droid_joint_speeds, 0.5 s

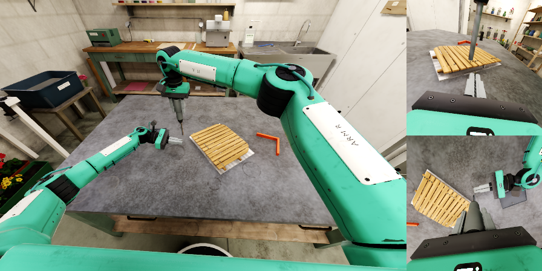R joints 103 -9 -96 52 -76 92 -114, 658 144 256, 2 -1 -100, 8 100 -1, 34. L joints 46 42 -56 75 -40 64 -92, 643 157 60, 0 -98 -19, -100 0 0, 2. Torso joints 564. Base. Camera 139 6 599, 72 4 -69, 5 -100 0

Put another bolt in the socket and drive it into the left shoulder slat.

[-0.03, 0.01, 0.00, 0.02, -0.01, -0.03, -0.07, 0.78, 0.00, 0.00, 0.00, 0.00, 0.00, 0.00, 0.00, 1.00, 0.000, 0.000, 0.000, 0.000]
